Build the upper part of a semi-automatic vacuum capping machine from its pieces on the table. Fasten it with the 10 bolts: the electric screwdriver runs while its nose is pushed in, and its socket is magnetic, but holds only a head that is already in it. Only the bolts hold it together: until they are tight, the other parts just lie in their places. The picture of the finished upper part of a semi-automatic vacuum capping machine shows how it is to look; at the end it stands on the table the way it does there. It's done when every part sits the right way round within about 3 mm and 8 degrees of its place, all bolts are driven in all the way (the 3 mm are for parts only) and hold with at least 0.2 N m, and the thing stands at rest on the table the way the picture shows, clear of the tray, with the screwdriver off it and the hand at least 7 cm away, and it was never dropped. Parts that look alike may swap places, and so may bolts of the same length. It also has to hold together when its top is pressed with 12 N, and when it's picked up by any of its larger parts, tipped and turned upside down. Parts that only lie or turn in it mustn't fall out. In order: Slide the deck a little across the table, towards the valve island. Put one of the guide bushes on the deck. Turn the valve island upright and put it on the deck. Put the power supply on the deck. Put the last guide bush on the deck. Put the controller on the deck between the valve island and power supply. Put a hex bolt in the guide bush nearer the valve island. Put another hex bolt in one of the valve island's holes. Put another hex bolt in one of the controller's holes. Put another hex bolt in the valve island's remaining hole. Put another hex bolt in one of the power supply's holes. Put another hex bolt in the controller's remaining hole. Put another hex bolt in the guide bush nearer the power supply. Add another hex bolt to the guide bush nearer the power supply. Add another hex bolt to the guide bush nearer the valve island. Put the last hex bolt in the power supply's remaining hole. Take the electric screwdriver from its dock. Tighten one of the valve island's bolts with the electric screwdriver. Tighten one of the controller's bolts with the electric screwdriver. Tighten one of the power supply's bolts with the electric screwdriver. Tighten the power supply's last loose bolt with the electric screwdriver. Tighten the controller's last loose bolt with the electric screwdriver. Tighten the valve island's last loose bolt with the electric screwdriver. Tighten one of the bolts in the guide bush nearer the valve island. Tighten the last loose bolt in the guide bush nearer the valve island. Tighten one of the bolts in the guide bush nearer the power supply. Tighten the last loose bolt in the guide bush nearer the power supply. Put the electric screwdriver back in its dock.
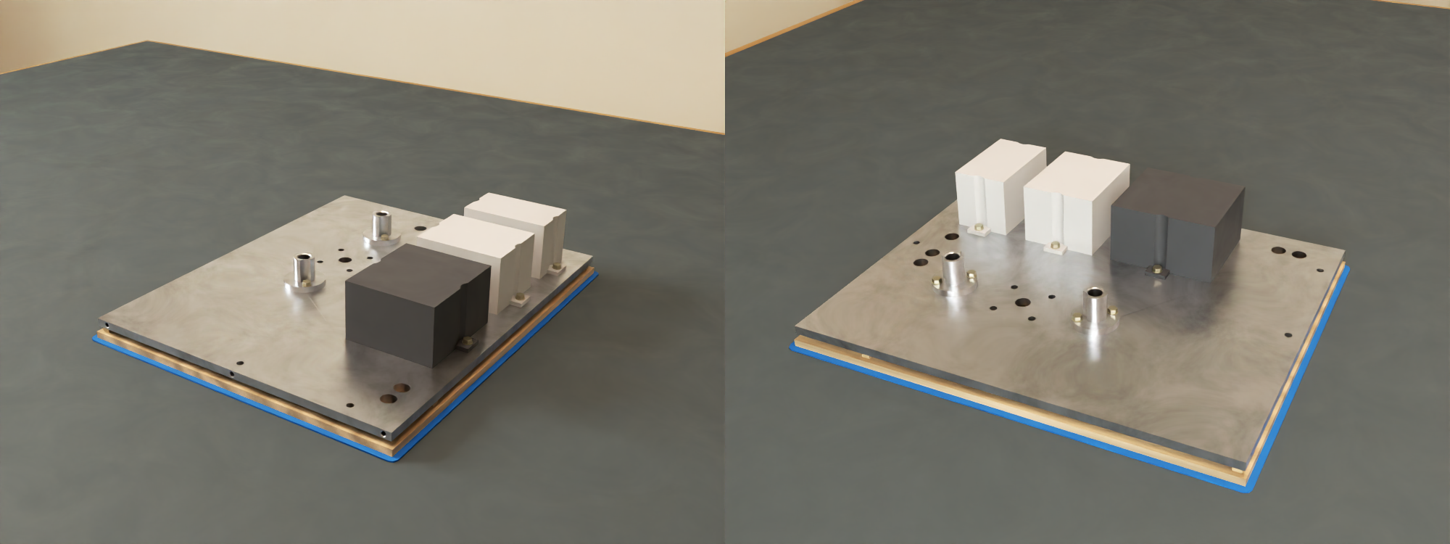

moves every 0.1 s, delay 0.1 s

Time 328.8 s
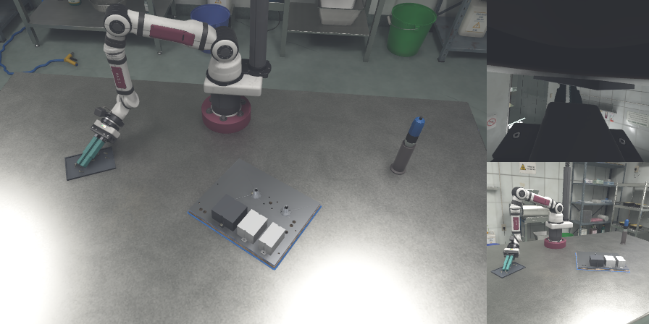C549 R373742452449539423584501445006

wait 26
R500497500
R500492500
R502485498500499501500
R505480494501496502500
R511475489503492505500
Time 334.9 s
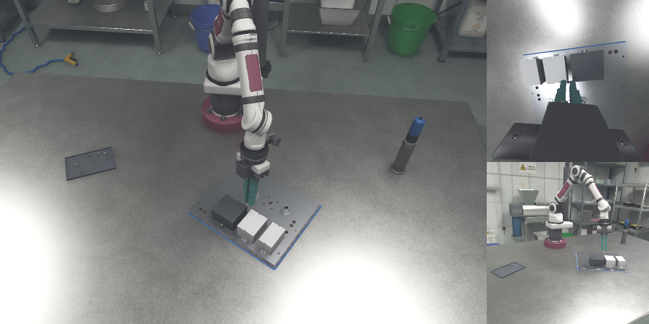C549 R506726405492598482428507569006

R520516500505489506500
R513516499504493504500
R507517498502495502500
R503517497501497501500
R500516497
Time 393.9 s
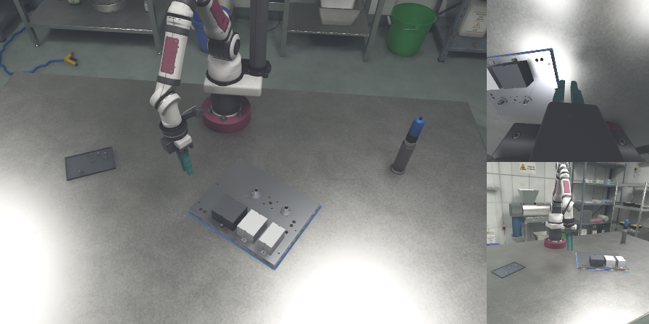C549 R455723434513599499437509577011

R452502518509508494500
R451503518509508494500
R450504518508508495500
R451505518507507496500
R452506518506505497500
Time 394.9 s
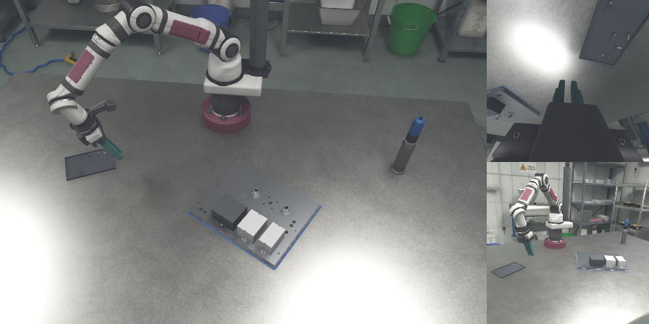C549 R402728452531594515455501589011

R454513517
R460516515
R468518512
R479519509
R488518506
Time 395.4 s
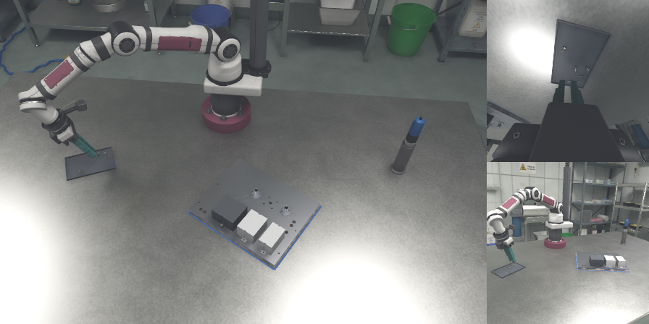C549 R382735459531594515455501589011

R495513504
R498507502
R499503500
hold
hold
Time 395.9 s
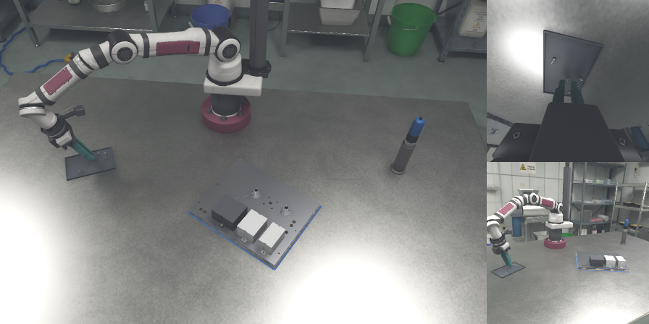C549 R380740460530594515454500589011

hold
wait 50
R501501501
R501503501
R501504501
R502505501
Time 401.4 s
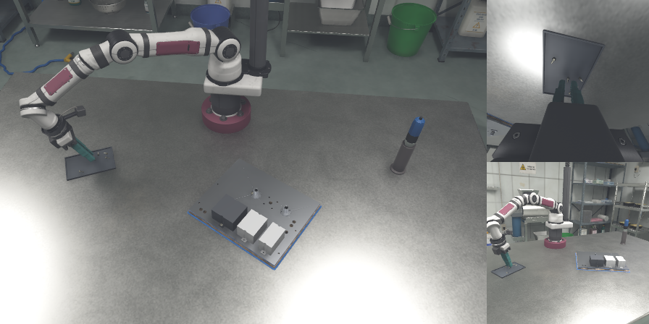C549 R380741460529594515454500589011

R502505501
R501504500
R501504500
R501504500
R501503500
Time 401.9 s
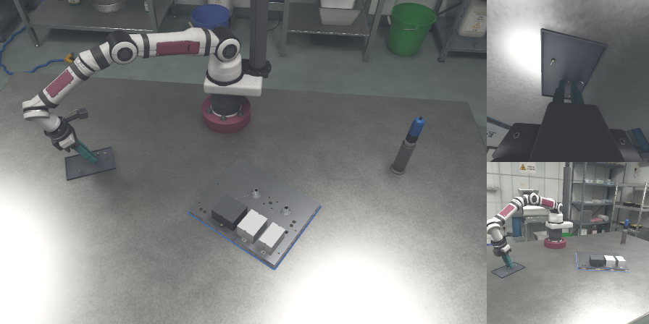C549 R381744460529594515454500589011

R500502500
hold
R500503500
R500504500
R500500500
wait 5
R499500500500500500489
hold
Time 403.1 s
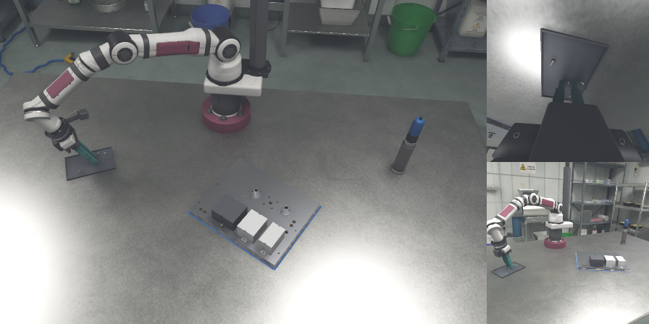C549 R381744460529594515454500589011

R500500500
hold
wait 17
R500499500
R500495500
R501491500
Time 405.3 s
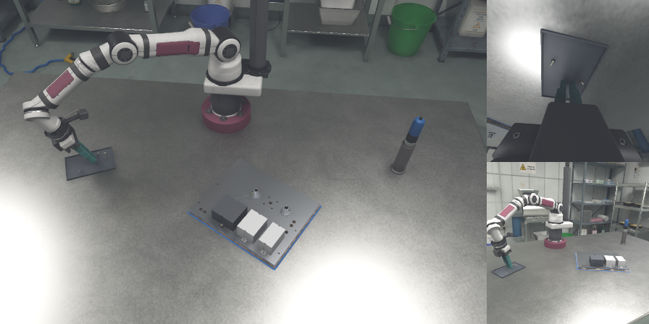C549 R381743460529594515454500589006

R504487498
R511486495
R521488492
R530492489
R538495485
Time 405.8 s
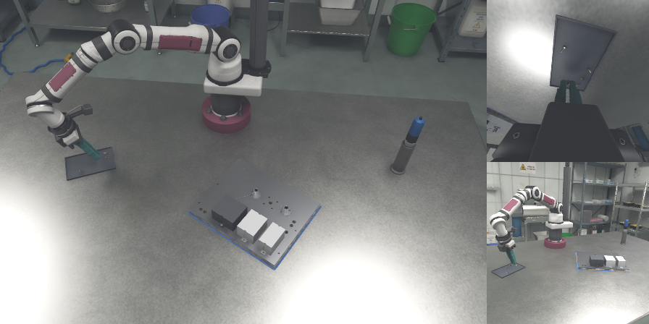C549 R390737457529595515454500589006

R543498483500501499500
R546500483
R547500484
R548499484
R548500483500501499500
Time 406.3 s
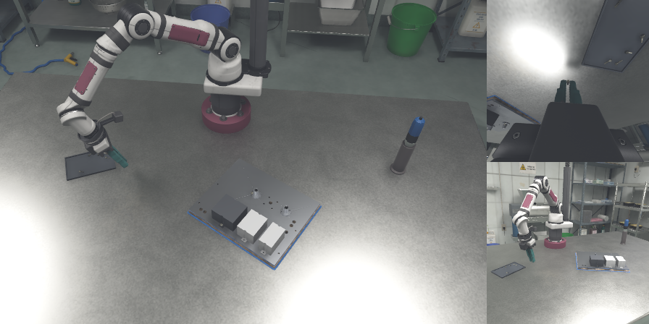C549 R417737447529595515455499589006

R548501483
R548501483
R548500482499501498500
R548500481
R547500481499501499500
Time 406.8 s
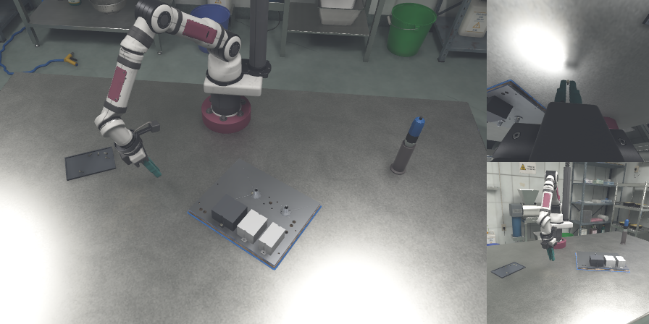C549 R441737439529595514456500590006

R547501482
R547500482500501499500
R547500482
R546501482
R542502483499501499500
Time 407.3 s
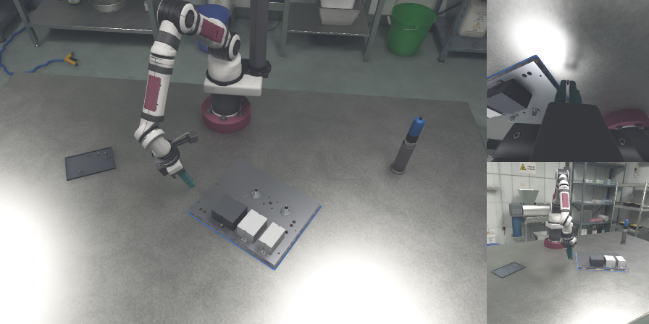C549 R466737430529595515457499590006

R535504486
R525506490
R515507494
R508507496
R503505498
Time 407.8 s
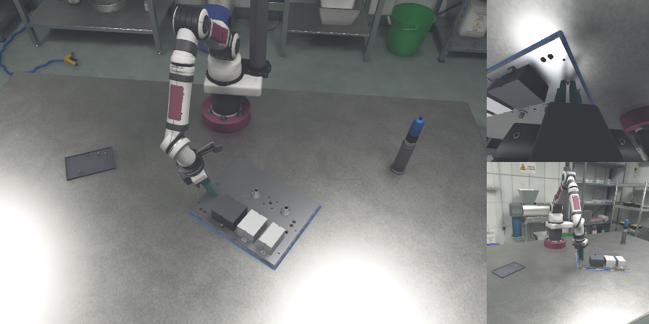C549 R478740425530595514458500591006

R501503500500501499514
R500502501500501500513
R500501501500500500500
hold
hold
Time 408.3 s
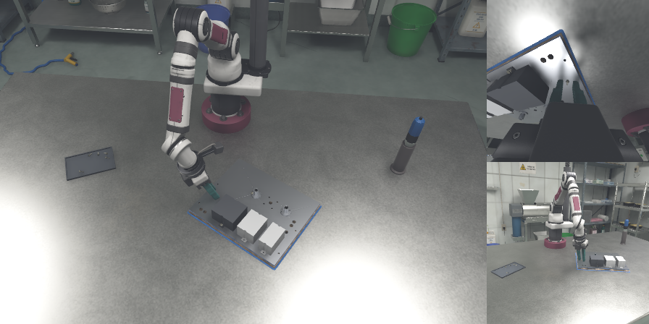C549 R479741425530594513459500591019

hold
hold
hold
hold
hold
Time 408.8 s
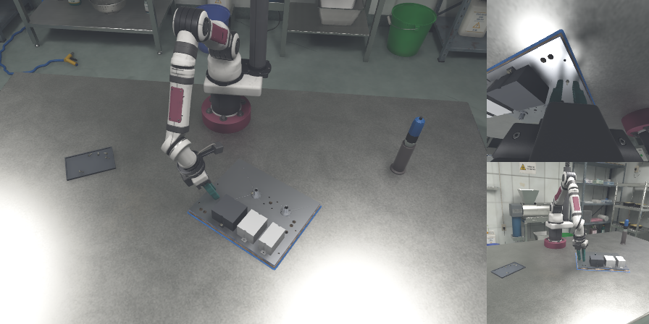C549 R479741425530594513459500591019

hold
hold
hold
hold
hold
